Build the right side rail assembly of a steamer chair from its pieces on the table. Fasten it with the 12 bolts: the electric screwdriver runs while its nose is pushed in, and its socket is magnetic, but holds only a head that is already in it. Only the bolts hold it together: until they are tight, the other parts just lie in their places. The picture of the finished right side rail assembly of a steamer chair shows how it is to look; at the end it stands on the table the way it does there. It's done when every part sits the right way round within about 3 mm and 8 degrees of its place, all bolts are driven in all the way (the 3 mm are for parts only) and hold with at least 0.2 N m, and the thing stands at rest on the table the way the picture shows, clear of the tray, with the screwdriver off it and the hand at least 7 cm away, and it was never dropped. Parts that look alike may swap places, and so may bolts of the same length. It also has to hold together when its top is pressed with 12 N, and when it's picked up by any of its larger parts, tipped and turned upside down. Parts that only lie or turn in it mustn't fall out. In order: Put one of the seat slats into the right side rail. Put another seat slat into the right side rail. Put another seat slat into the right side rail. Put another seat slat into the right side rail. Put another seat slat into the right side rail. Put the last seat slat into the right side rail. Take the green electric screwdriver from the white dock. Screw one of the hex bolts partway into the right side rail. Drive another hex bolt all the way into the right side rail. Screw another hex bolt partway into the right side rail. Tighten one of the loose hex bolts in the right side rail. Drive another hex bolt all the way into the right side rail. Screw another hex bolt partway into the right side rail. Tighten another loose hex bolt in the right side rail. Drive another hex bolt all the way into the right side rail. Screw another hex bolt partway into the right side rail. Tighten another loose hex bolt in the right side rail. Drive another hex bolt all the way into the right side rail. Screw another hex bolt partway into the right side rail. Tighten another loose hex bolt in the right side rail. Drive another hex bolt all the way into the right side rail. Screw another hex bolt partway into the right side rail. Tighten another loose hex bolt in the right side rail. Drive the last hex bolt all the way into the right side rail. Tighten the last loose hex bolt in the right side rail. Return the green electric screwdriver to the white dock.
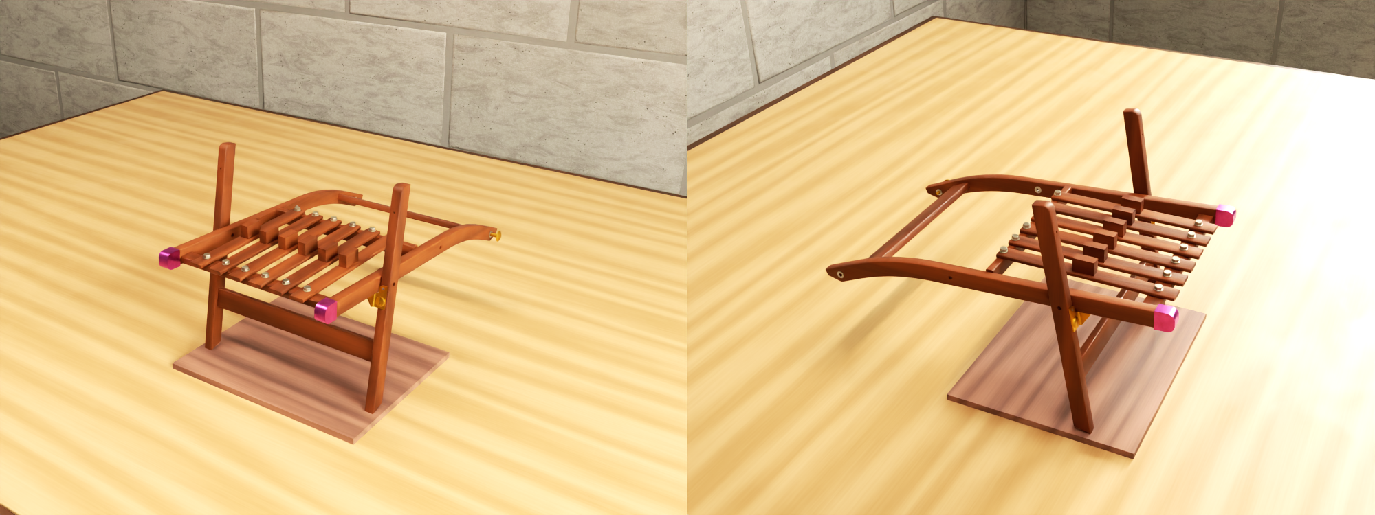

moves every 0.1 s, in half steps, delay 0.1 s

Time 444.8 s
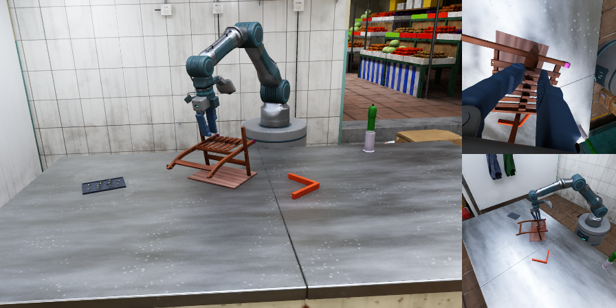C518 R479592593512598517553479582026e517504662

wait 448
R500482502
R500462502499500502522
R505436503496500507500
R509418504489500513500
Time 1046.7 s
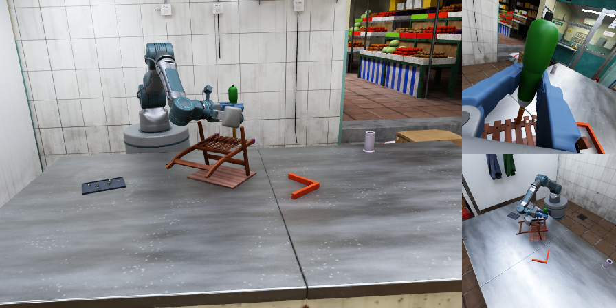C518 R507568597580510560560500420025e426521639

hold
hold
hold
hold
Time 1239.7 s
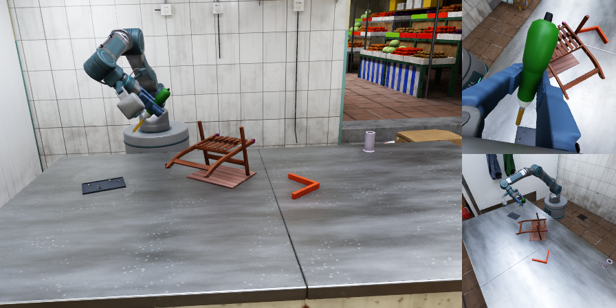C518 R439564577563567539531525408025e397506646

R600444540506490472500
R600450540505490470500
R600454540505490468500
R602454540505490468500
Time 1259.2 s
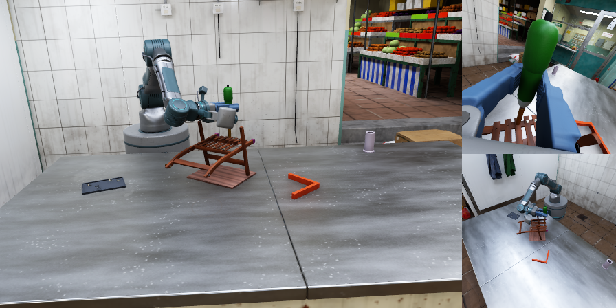C518 R503569600580508559559500420025e424518641

hold
hold
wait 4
R499498502
R499494502
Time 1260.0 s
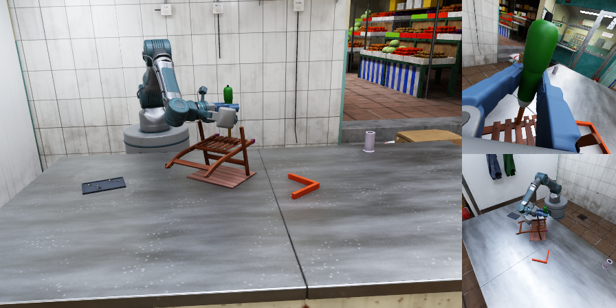C518 R503569600580508559559500420025e424518641

R503496505495500505500
R509498510492500510500
R514502515486500518500
R519504518484500520500
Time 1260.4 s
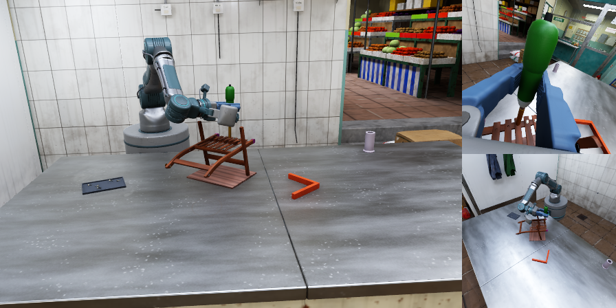C518 R505569601579516559559501420025e424515643

R521508520481500523500
R521510520481500525500
R523512519481500525500
R523512519479500525500
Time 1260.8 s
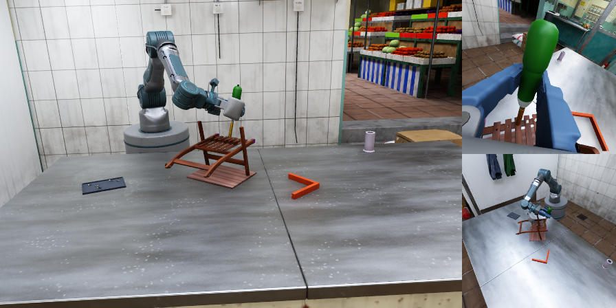C518 R509571605575537555559501420025e427509649

R521512518481500523500
R516512517484500518500
R509508510489500513500
R504502507494500508500
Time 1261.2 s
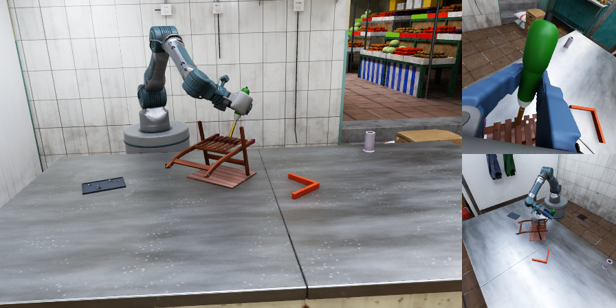C518 R513574607569552551559500419025e429506653

R501494504
R499488504
R501484506
R504480507
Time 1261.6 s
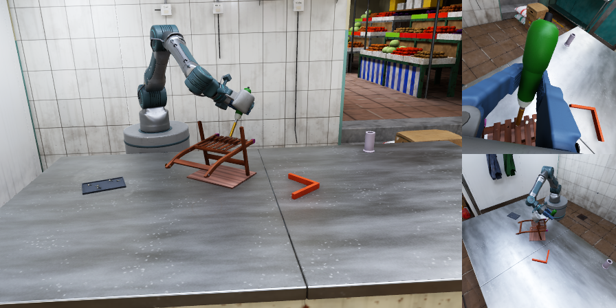C518 R514574608568554550559500419025e430504655

R508478508
R509478510
R507484511
hold
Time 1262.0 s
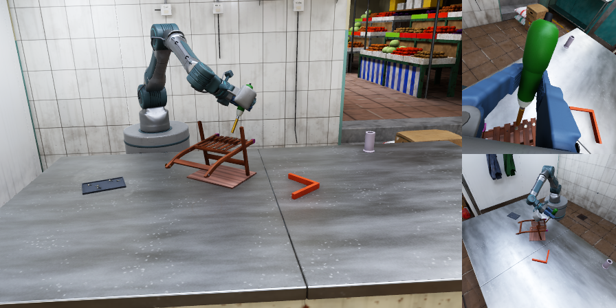C518 R516570609568554550559500419025e430503657

R499494502
hold
hold
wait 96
R498492499503500497500
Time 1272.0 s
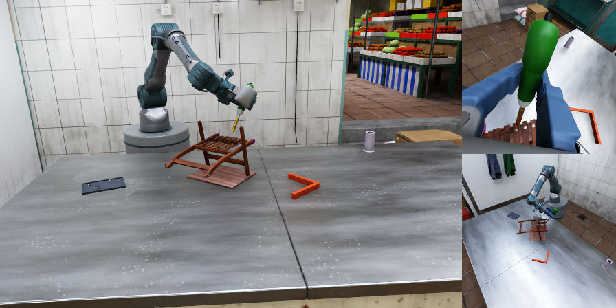C518 R516570609568554550559500419025e430503657

R496484491509500494500
R492478481515500486500
R488472476520498479500
R483470473522498472500
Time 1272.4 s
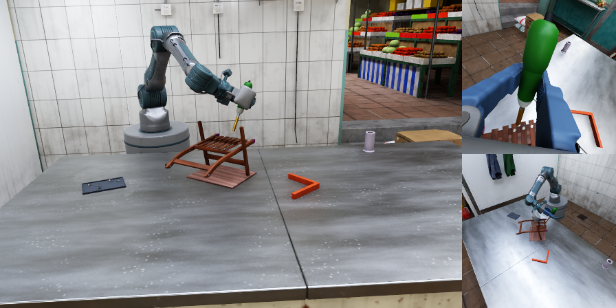C518 R515567606571544555560502420025e430507652

R479470472524498470500
R478474474522500470500
R478478476518500471500
R479482482515500476500
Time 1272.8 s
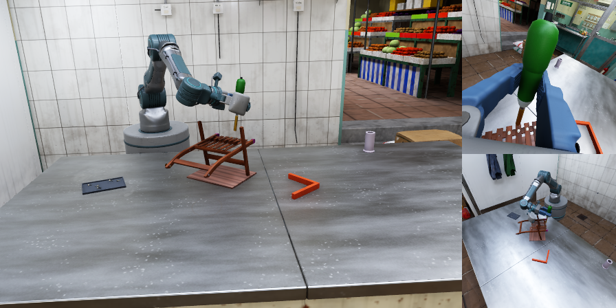C518 R511562600578520560561502421025e427515644

R483490488511500479500
R488498494507500486500
R491508498504500493500
R494508501
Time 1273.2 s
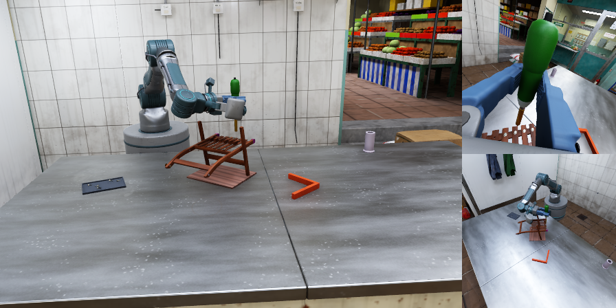C518 R509562598579509561561500421025e427519641

hold
hold
hold
hold
R499496502
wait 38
R496500501
R493504497
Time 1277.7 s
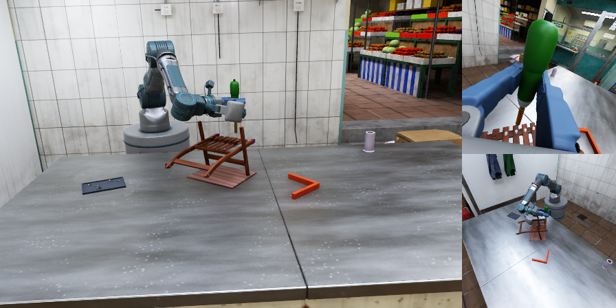C518 R509563598579508561561500421025e427520640

R491508496
R491508496
R493506497
R494504499
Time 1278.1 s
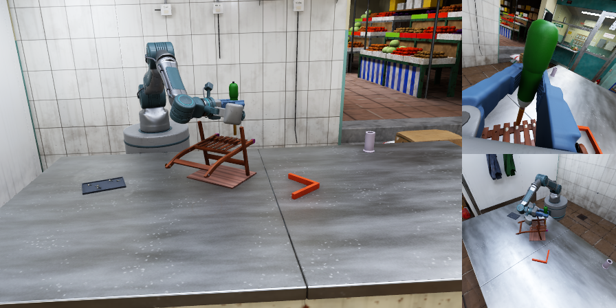C518 R508565597579508561561500421025e426521639

R496502501
hold
R499498502
hold
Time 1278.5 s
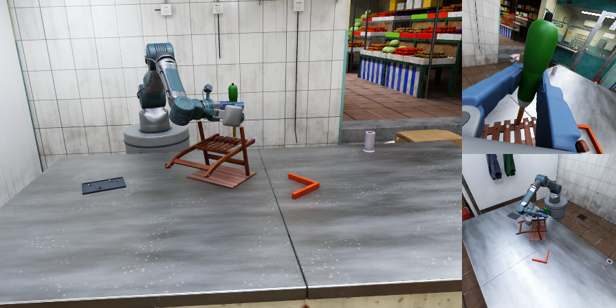C518 R507567597579508561561500421025e426522639

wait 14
R497498503
R497500503
hold
R499500502
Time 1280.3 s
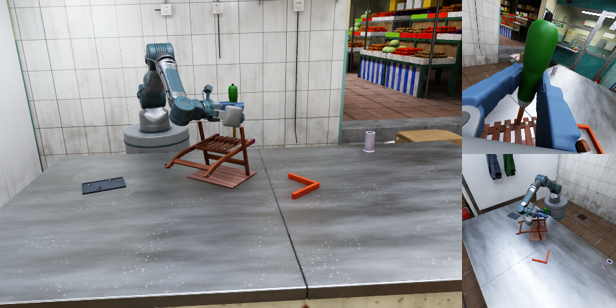C518 R507567597579508561561500421025e426522639

R499500502
hold
R498500500
hold
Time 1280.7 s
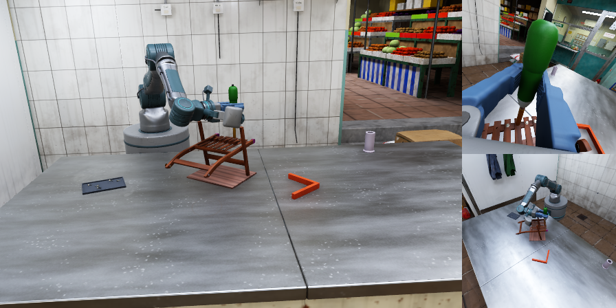C518 R507568597579508561561500421025e426522639

R499502502
R497502503
hold
R497502503
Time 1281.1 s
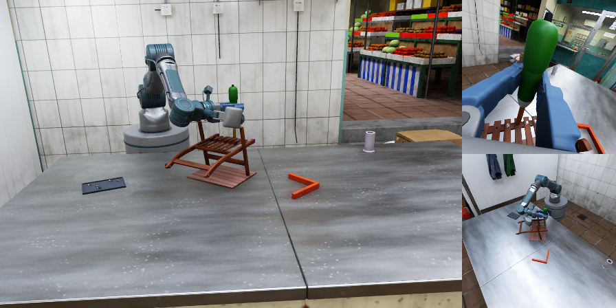C518 R507568597579508561561500421025e426522639

hold
R499504502
hold
R498504500
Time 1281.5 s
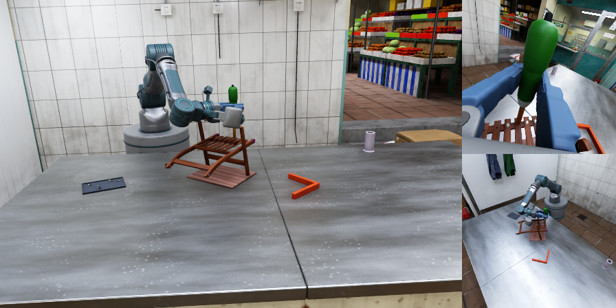C518 R507568597579508561561500421025e426523638

hold
hold
hold
R497502503
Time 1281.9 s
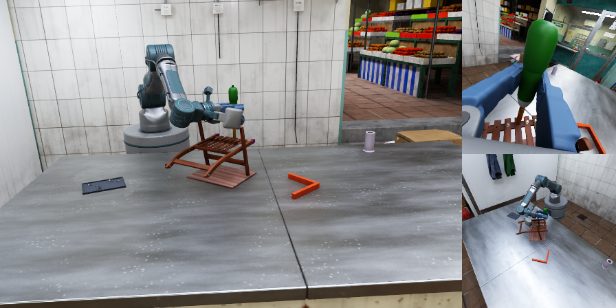C518 R507569597579508561561501421025e427523638

hold
hold
hold
hold
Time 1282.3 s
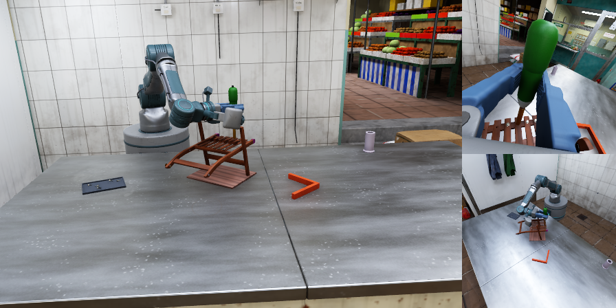C518 R507569597579508561561500421025e426523638

hold
R499502502
hold
hold
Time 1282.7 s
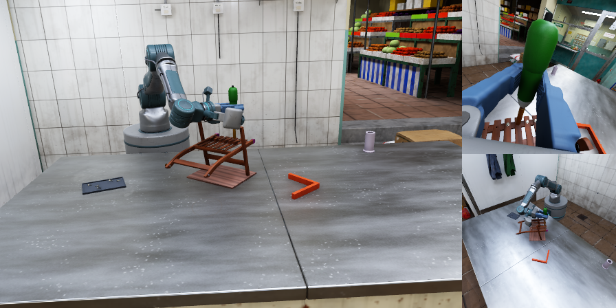C518 R507569597579508561561500421025e427523638

hold
R497502503
hold
hold
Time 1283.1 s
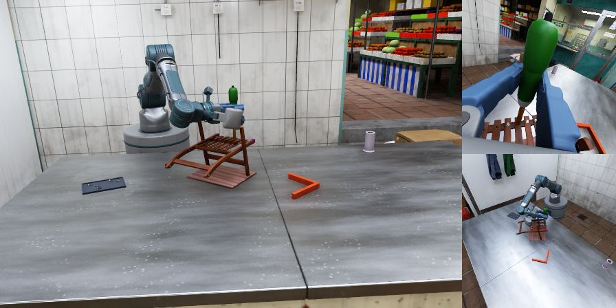C518 R507569597579508561561500421025e427523638

hold
hold
R498502500
hold
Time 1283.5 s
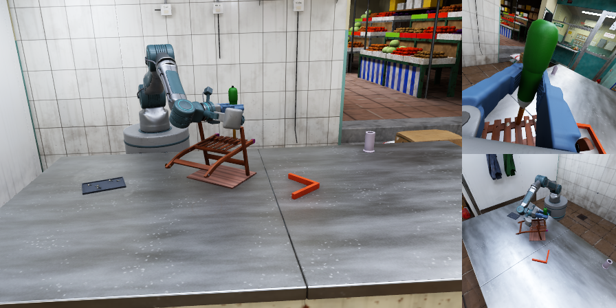C518 R507569597579508561561500421025e427523638

R498504500
hold
hold
R497502503
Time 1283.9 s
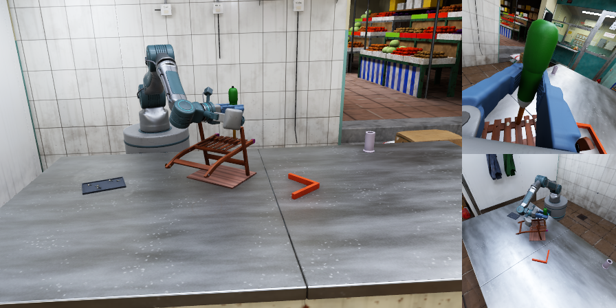C518 R507569597579508561561501421025e427523638

hold
hold
hold
hold
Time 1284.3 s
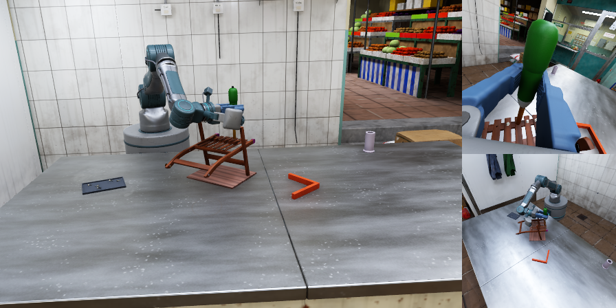C518 R507569597579508561561500421025e427523638

hold
R498504500
hold
hold
hold
